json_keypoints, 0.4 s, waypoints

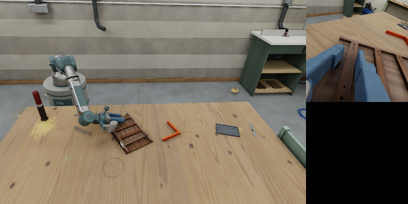R 545 506 796, -43 80 -42, 88 48 0, 31. Base. Camera 1591 582 1654, -82 10 -56, 10 99 3
{"arm": {"points": [596.7, 411.1, 846.5, 522.1, 494.2, 795.6, 567.1, 518.8, 795.6]}, "base": [0.0, 0.0, 0.000]}

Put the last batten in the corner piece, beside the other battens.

{"arm": {"points": [597.7, 412.1, 850.2, 523.5, 495.4, 799.2, 568.0, 519.7, 799.2]}}
